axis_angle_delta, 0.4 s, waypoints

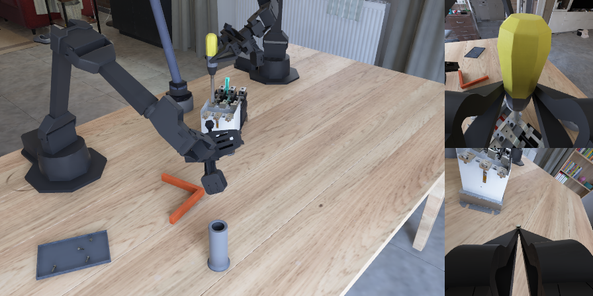R 425 -195 107, -17 83 -53, 78 45 45, 2. L 221 -51 252, -33 -80 -49, -92 38 -1, 30. Camera 1019 -832 664, -59 60 -54, 72 69 -1

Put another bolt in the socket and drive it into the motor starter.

right position: 1.3 11.1 2.1; rotation: 0.39 0.83 -0.40 25.4; gripper: 0.1
left position: 0.0 0.0 0.0; rotation: 0.62 -0.78 -0.02 0.1; gripper: 2.0
